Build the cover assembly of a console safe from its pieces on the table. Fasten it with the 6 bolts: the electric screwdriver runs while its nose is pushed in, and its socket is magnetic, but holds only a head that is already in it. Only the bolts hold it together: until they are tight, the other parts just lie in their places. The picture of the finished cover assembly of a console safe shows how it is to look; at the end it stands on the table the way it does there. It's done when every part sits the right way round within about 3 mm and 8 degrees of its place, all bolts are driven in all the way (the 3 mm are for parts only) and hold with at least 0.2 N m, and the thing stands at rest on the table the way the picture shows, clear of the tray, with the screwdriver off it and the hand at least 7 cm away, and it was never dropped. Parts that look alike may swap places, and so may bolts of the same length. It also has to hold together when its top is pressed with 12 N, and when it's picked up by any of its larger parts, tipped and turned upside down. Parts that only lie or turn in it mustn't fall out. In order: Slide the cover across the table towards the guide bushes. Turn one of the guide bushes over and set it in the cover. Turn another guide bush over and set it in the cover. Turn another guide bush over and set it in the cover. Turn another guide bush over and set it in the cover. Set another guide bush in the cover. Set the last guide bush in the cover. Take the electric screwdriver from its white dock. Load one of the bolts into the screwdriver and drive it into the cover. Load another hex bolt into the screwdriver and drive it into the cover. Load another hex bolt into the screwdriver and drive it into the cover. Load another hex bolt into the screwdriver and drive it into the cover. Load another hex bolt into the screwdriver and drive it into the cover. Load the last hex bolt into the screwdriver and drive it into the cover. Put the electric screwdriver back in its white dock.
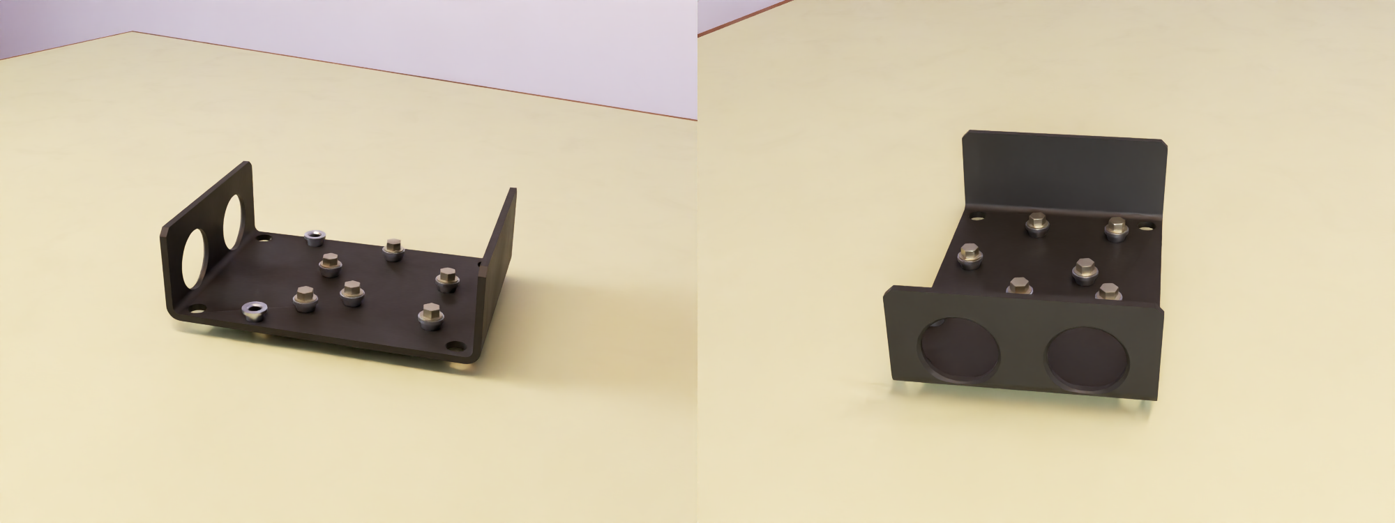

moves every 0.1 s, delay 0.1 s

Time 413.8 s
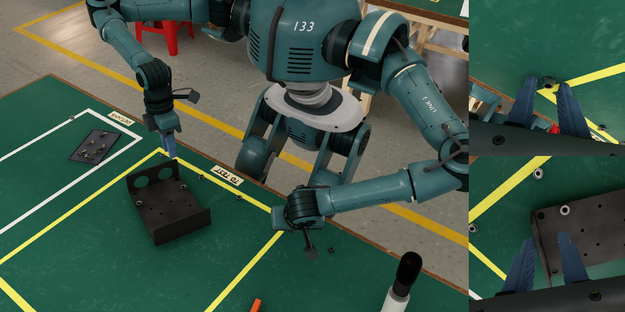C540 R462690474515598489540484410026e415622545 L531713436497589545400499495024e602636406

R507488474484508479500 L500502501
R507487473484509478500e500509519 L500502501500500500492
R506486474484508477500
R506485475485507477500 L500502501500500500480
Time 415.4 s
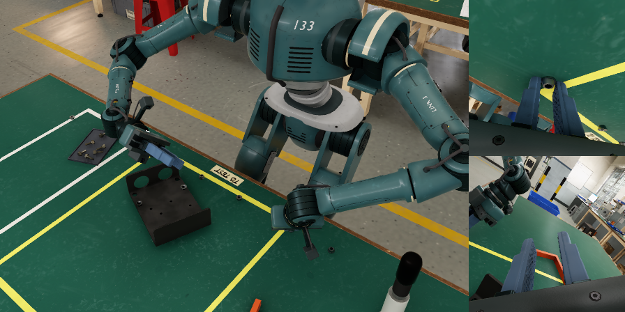C540 R472662436574501433451433445026e424659550 L531713436497590544400499495016e602636406

R500500500500500499500
hold
hold
hold
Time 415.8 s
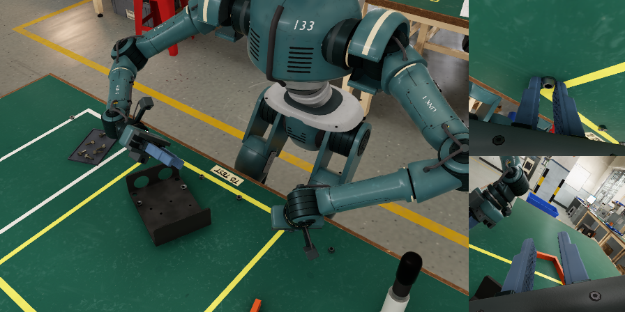C540 R472662436574500433450433445026e424659550 L531713436497590544400499495016e602636406

hold
L500498501
L500494501
L499486501501499500500
L498480500502498501500
L493476500503494502500
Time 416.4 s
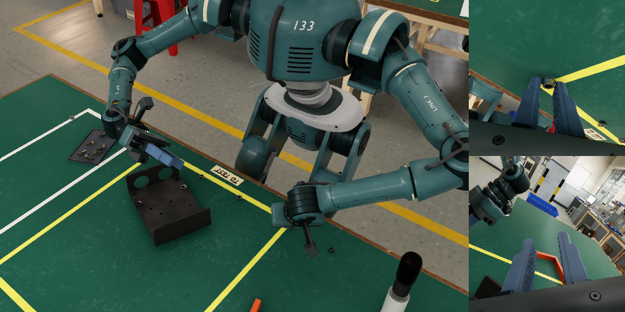C540 R472662436574500433451433445026e424659550 L530709437496589545400499494016e604634406

L487475500505489503500
L480477499509484504500
L475480498512479505500
L471481499515476506500
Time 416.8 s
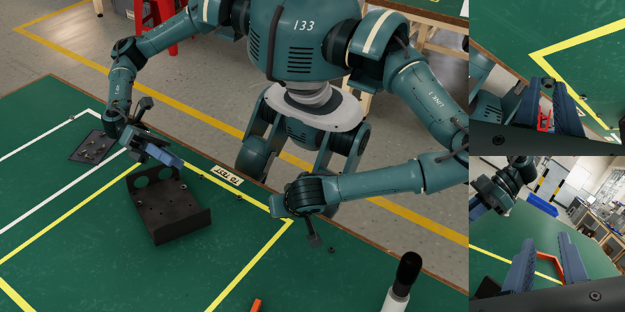C540 R472662436574500433451433445026e424659550 L524699436483584552403496475016e607633407

L469481500517476506500
L469481500518476506500
L470481499520476506500e504506502
Re498497499 L471481498521478505500
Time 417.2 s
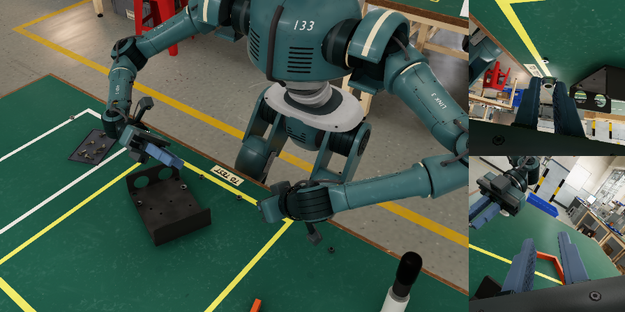C540 R472662436574500433451433444026e424659550 L510690435456566560419499441016e609636408

L471480497522480505500
L470480498523481506500
L470480498525482506500
L471479497526483506500
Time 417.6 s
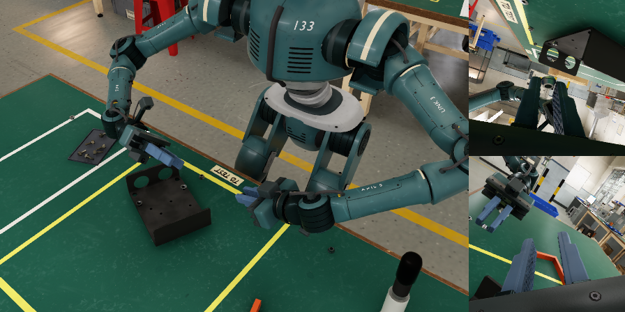C540 R472662436574500433451433445026e423658550 L498681433433541562439518422016e608642409

L472479497526485506500
L472480496527487506500
L472481495528488507500
L472481496528489508500
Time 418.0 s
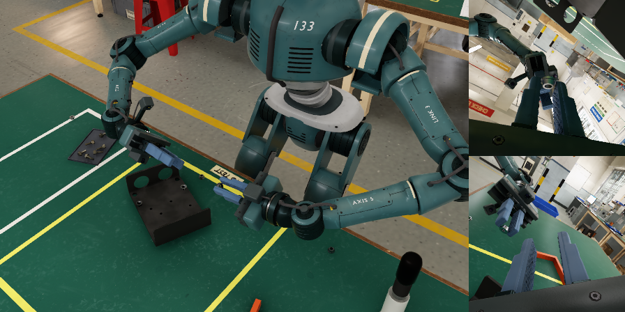C540 R472662436574500433451433444026e423658550 L485673431418510556453545424016e604653411

L472480496528491508500
L476481496525493508500
L481484497521495507500
L486489498516496506500
